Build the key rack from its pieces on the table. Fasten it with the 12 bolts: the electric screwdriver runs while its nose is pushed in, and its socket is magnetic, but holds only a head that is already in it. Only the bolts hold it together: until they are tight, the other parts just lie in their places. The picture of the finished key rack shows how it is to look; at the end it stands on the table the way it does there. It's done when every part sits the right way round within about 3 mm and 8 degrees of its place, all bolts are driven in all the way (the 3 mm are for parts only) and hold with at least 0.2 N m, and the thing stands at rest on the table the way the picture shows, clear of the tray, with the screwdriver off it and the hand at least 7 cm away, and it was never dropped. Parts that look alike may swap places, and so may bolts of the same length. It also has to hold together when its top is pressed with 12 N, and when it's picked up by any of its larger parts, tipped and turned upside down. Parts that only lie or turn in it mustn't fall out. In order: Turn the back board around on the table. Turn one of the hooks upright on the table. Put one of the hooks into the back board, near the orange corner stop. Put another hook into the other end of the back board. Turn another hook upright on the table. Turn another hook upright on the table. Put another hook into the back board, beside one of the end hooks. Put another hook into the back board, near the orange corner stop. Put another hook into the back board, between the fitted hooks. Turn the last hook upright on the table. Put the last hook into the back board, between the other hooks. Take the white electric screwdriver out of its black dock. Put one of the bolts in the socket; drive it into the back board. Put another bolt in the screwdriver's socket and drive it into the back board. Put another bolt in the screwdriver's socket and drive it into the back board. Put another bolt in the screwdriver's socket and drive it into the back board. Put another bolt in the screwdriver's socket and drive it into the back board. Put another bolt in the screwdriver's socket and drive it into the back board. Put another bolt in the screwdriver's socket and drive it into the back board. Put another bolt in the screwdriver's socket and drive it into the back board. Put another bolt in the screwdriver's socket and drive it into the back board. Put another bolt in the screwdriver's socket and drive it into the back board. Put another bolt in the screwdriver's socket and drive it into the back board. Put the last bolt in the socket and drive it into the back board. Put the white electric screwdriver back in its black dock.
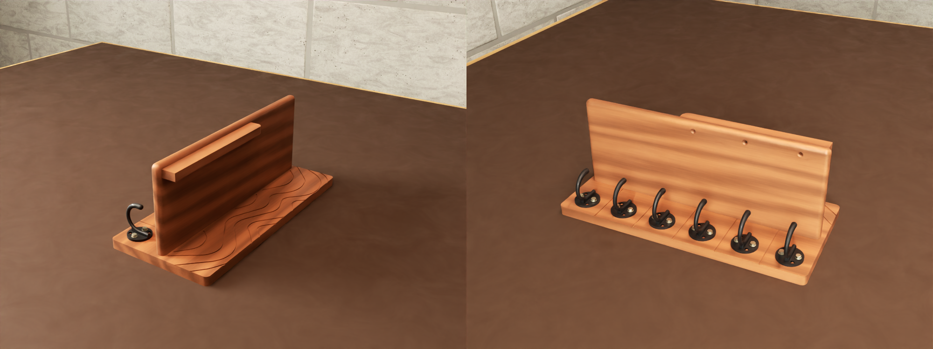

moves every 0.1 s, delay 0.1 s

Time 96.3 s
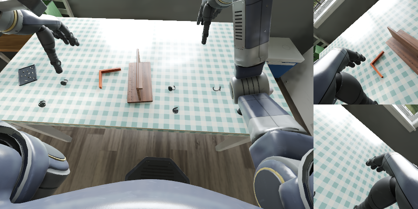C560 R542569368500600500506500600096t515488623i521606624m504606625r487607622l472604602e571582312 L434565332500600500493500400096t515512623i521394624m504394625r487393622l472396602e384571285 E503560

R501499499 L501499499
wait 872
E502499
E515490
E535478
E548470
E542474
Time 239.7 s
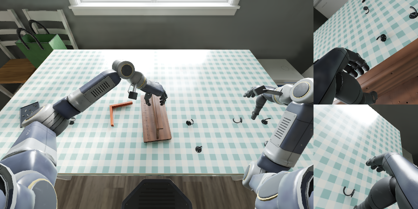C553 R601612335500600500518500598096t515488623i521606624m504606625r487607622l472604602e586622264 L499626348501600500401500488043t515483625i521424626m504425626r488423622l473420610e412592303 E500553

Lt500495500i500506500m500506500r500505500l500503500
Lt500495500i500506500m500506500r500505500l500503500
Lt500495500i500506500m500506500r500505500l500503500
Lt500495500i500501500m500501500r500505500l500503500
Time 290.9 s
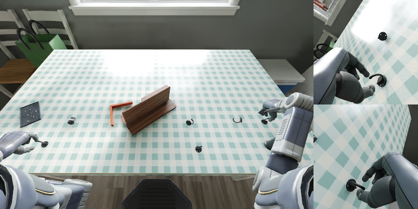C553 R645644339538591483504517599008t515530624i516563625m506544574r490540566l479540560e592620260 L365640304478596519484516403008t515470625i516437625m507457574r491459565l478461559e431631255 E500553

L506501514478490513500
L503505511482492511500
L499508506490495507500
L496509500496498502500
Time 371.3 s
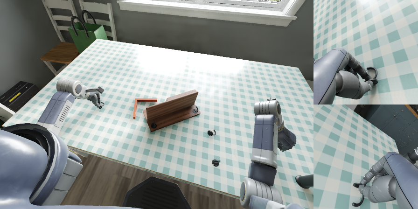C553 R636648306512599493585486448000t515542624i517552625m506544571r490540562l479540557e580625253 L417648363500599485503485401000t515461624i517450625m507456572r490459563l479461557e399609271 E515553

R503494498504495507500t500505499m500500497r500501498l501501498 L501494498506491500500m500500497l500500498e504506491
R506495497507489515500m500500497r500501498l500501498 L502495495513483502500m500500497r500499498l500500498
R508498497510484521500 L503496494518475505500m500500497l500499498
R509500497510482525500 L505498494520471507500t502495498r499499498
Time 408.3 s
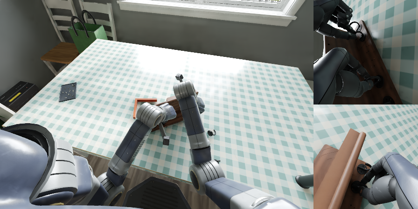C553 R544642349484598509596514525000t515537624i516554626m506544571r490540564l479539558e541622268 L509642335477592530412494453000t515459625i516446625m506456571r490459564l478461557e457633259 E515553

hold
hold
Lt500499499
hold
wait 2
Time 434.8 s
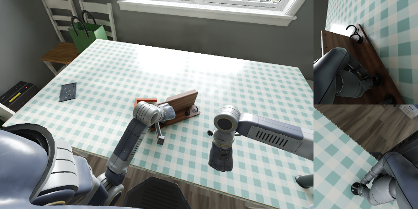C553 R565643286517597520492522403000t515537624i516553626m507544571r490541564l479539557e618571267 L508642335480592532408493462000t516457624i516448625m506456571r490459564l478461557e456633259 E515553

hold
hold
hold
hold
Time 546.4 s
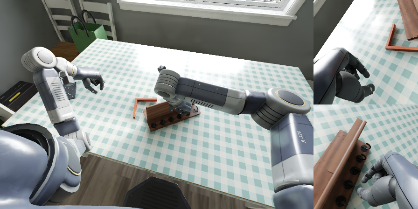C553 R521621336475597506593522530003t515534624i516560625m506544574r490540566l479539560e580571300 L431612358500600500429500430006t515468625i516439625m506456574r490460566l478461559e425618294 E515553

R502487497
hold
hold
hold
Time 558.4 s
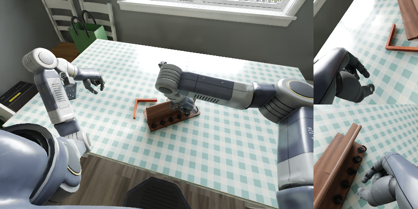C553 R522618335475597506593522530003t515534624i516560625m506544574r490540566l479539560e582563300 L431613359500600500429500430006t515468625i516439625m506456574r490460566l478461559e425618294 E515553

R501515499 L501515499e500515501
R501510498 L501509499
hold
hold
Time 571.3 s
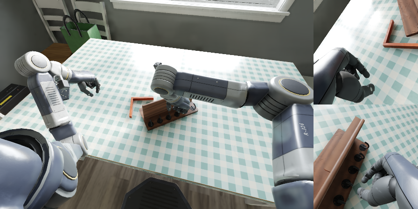C553 R518618336475597505592522533003t515534624i516560625m506544574r490540566l479539560e579564303 L426614356500600500431500427006t515468625i516439625m506456574r490460566l478461559e423618291 E513553

E380484
E363482
E360481
E371483
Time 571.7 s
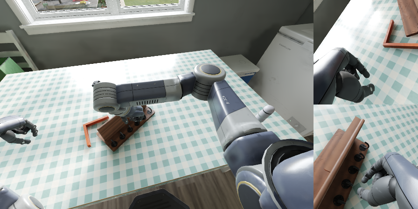C549 R462619329476597491562522576003t515534624i516560625m506544574r490540566l479539560e532565333 L374615299500600500479500402006t515468625i516439625m506456574r490460566l478461559e404619242 E482549

E395486
E429490
hold
hold
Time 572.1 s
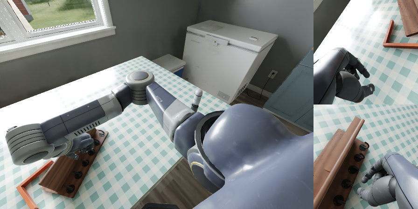C545 R425620304482597482524522595003t515534624i516560625m506544574r490540566l479539560e486566336 L357616239500600500522500402006t515468625i516439625m506456574r490460566l478461559e409621200 E457545

hold
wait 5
Ri500501500
Rt500495501i499507502m500500504r500500501
Rt499481503i499522503m499501519r500498513l501498505
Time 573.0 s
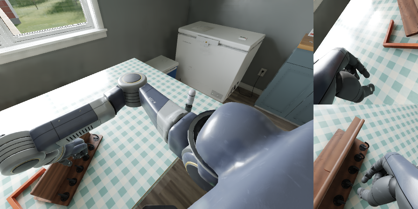C545 R423620301483597482521522595004t515534624i516560625m506544575r490540566l479539560e483566335 L357616234500600500525500403006t515468625i516439625m506456574r490460566l478461559e410621197 E455545

Rt500467501i502533501m498522541r499511539l501500526
Rt500463498i502529499m497555544r497547553l497525546
Rt501472496i505522497m499552528r498564538l492555539
Ri504513497m500534507r499546514l492562513
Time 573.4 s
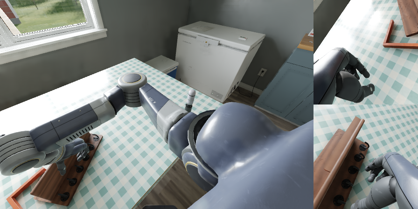C545 R423620301483597482521522595076t515497625i517596627m504580624r488567619l477551601e483566336 L357616234500600500525500403006t515468625i516439625m506456574r490460566l478461559e410621197 E455545

Ri503507498m501517499r500520499l496535497
Rm500509499r500510498l500515494
Rl501506497
hold
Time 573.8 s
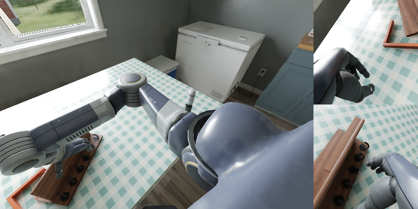C545 R423620301483597482521522595096t515488623i521605625m504606625r488604622l472601604e483566335 L357616234500600500525500403006t515468625i516439625m506456574r490460566l478461559e410621197 E455545

hold
hold
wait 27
R501494500e500489501
R501487500e499478500
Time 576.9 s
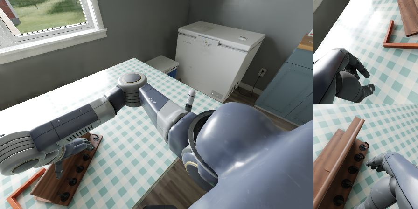C545 R423620301483597482521522595096t515488623i521605625m504606625r487606621l472604602e483566335 L357616234500600500525500403006t515468625i516439625m506456574r490460566l478461559e410621197 E455545

R502476500e500468500 Le498501500
R502466499e502459498 L502500499
R502468499e503462497
R501476500e503469496
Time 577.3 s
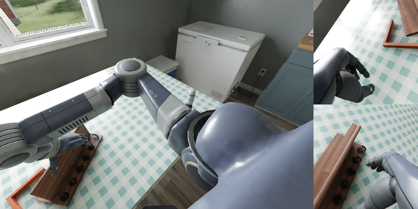C545 R423610301483597482521522595096t515488623i521605625m504606625r487606621l472604602e483552335 L357616234500600500525500403006t515468625i516439625m506456574r490460566l478461559e410620197 E455545

R501489501
hold
R501499500
hold
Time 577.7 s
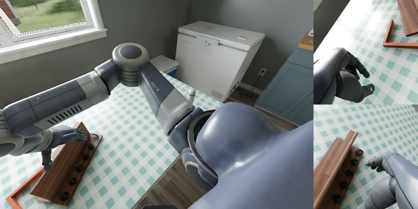C545 R422604301483597482521522595096t515488623i521605625m504606625r487606621l472604602e484544334 L357616234500600500525500403006t515468625i516439625m506456574r490460566l478461559e410620197 E455545

hold
hold
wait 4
R502499501497500501500e504499503
R502499504493501501500
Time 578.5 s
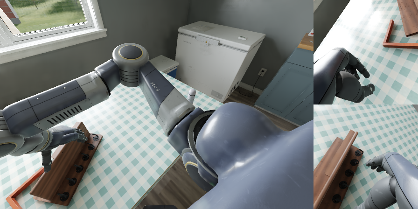C545 R423604301483597482521522595096t515488623i521605625m504606625r487606621l472604602e484544334 L357616234500600500525500403006t515468625i516439625m506456574r490460566l478461559e410620197 E455545

R502498509486502502500
R502495515480503504500
R504488524476503507500
R506482531473503511500e552522528
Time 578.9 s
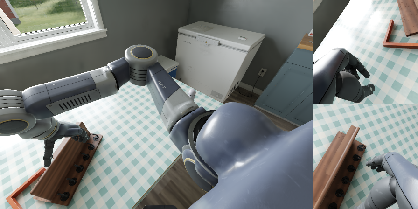C545 R423603304479591464522541589096t515488623i521605624m504606625r487606621l472604602e492548341 L357616234500600500525500403006t515468625i516439625m506456574r490460566l478461559e410621197 E455545

R511476537474504515500 Le498500501
R515473540478505517500e559525517
R518472541483504517500 Le497500501
R519471540487504517500
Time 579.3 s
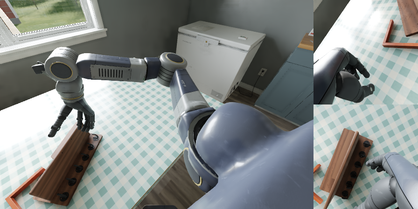C545 R426592318460565436515574566096t515487623i521605624m504606625r487606621l472604602e516557350 L357615234500600500525500403006t515468625i516439625m506456574r490460566l478461559e409620197 E455545

R521475538490504516500
R524479538492504515500
R526478537493504516500
R528478535495504516500
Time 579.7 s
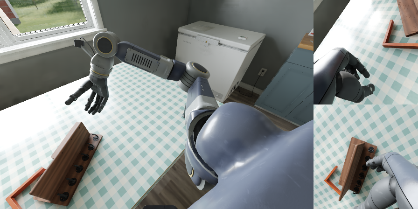C545 R434581335442542430498585552096t515488623i521605624m504606625r487606621l472604602e536567351 L357616234500600500525500403006t515468625i516439625m506456574r490460566l478461559e410620197 E455545

R530478533497505515500
R532479531498505515500e530517489
R535481529498505515500
R538482527499505514500
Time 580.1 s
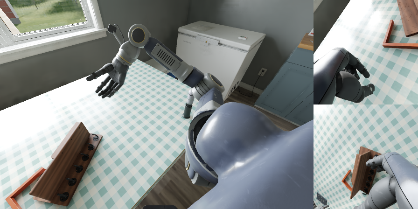C545 R446571350430523432481586548096t515487623i521605624m504606625r487606621l472604602e550576347 L357616234500600500525500403006t515468625i516439625m506456574r490460566l478461559e409620197 E455545

R541485526501505514500
R543486526502505514500e525518483
R545487523503506514500
R545488519504507513500
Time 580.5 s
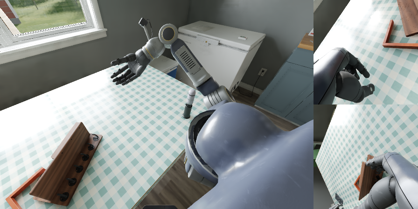C545 R461564361423509437468581550096t515488623i521605624m504606625r487606621l472604602e562585340 L357616234500600500525500403006t515468625i516439625m506456574r490460566l478461559e409621197 E455545

R546491516505507512500
R548494515506507512500e517519477
R549496513507507511500
R549497511508508511500
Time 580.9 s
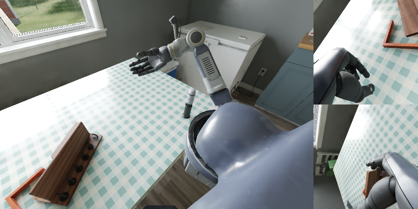C545 R480559370416497446459570559096t515487623i521605624m504606625r487606621l472604602e570593330 L357615234500600500525500403006t515468625i516439625m506456574r490460566l478461559e409620197 E455545

R549498509508509510500
R549499509508509509500e509516477
R549501506509510509500
R550505503510511508500
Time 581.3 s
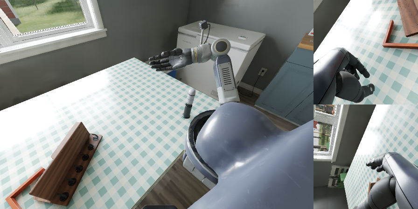C545 R504558376410488458458554573096t515488623i521605624m504606625r487606621l472604602e575602320 L357615234500600500525500403006t515468625i516439625m506456574r490460566l478461559e409620197 E455545

R549509501511511506500e490526480
R548513500511512505500e482527485
R546517499511512504500e479526486
R547519497512513503500e481522486
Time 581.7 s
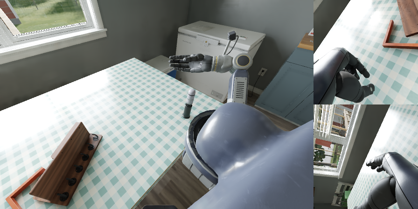C545 R523560378406484470466539586096t515487623i521605624m504606625r487606621l472604602e571612311 L357615234500600500525500403006t515468625i516439625m506456574r490460566l478461559e409620197 E455545

R547521495512514502500e482519486
R547524493512515500500e482517488
R544527492512515497500
R540531494511515495500e485513490
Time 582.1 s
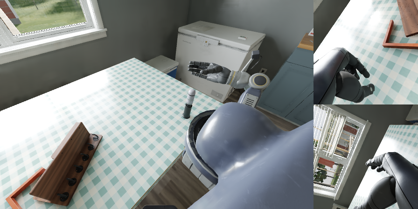C545 R546571377402485490487519597096t515488623i521605624m504606625r487606621l472604602e563621305 L357616234500600500525500403006t515468625i516439625m506456574r490460566l478461559e409621197 E455545

R533531497510514494500
R525530499508512492500e488508494
R517524500505509492500e489505499
R508518501503506494500
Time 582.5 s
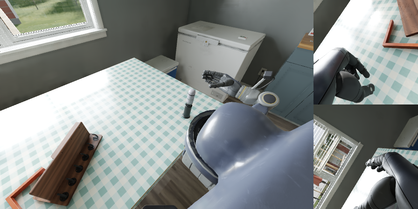C545 R561585376401494510510504599096t515488623i521605624m504606625r487606621l472604602e558626301 L357615234500600500525500403006t515468625i516439625m506456574r490460566l478461559e409620197 E455545

R502510501502503497500
hold
hold
R501499499
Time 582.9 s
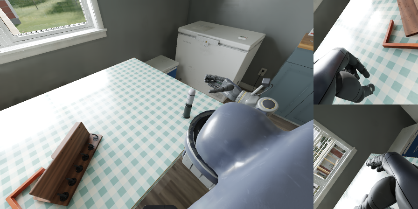C545 R563590377401499515515500599096t515487623i521605624m504606625r487606621l472604602e555627300 L357615234500600500525500403006t515468625i516439625m506456574r490460566l478461559e409620197 E455545

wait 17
R500501499t500506501i500496501m500495500r500496500l500497502
R499507500500499500500i500495501m500494500r500495500
R499516503500497500500t500505501i500499500m500499500r500496500l500497502
R501530507500491499500t500503501i500502499m500501500
